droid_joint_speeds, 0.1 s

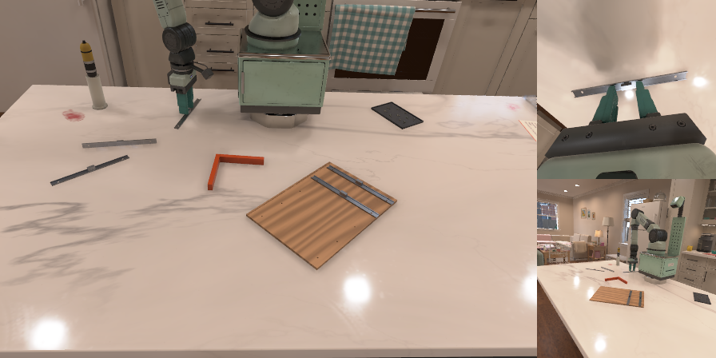R joints 100 55 11 142 31 -18 -18, 8 -297 21, 0 0 -100, 97 -25 0, 34. Camera 1155 -93 649, -78 5 -62, 3 100 4

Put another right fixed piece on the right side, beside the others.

[-0.01, 0.03, 0.02, 0.01, 0.00, -0.04, 0.02, 0.64]
